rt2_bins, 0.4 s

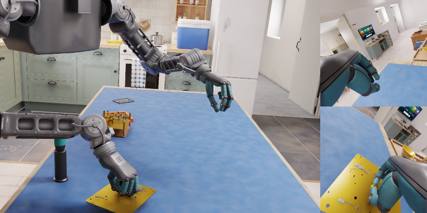R 416 -143 37, 0 0 -100, 100 5 0, 0, tips 18 37 106, 19 54 108, 6 45 62, -10 43 56. L 552 204 262, 33 -26 -91, -92 11 -37, 7, tips 15 -36 124, 24 -57 125, 6 -58 125, -10 -40 66. Base. Camera 923 -827 567, -49 83 -28, 85 52 6

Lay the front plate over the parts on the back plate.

0 128 128 131 128 128 128 255 128 128 128 128 128 128 128 128 128 128 128 128 128 128 128 128 128 128 238 128 128 128 128 128 128 128 128 128 128 128 128 128 128 128
